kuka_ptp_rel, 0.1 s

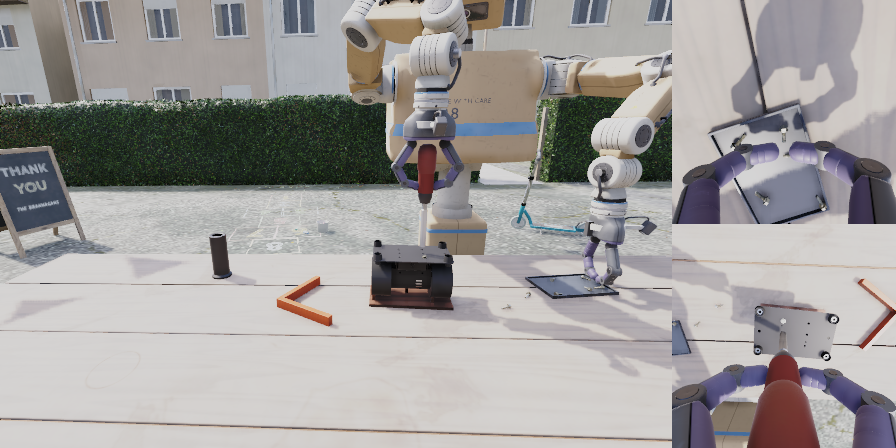R joints 115 5 -124 66 -72 36 -121, 475 -175 231, -3 -1 -100, 0 -100 1, 23, tips 0 -21 130, 0 19 130. L joints 90 19 -124 85 -53 -3 -29, 422 209 19, 7 -1 -100, 99 -11 7, 8, tips 0 13 129, 0 -12 130. Torso joints 508. Base. Camera 1154 -297 366, -96 -7 -28, -7 100 -2

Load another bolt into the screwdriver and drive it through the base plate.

R: PTP_REL {A1 1.57, A2 1.69, A3 0.33, A4 0.38, A5 -0.40, A6 1.52, A7 -1.31}
R: GRIP(8.3)
L: PTP_REL {A1 -0.59, A2 0.20, A3 1.01, A4 -0.42, A5 -0.69, A6 -0.40, A7 -0.63}
L: GRIP(8.0)
SET_torso({t1 -2.6})
